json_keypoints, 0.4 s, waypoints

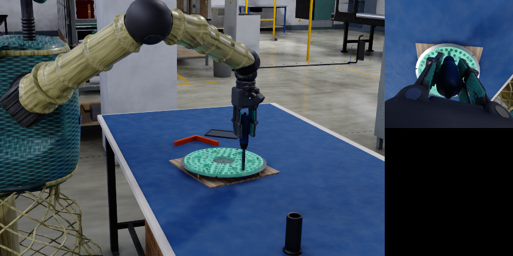R 753 -177 174, 1 2 -100, -99 -15 -1, 34. Base. Camera 370 -1765 646, 12 95 -27, 99 -13 0
{"arm": {"points": [752.7, -179.5, 294.2, 780.1, -172.9, 174.4, 726.8, -181.2, 173.9]}, "base": [0.0, 0.0, 0.000]}

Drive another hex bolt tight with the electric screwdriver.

{"arm": {"points": [753.0, -179.7, 291.8, 775.3, -174.1, 172.0, 731.9, -180.9, 171.6]}}
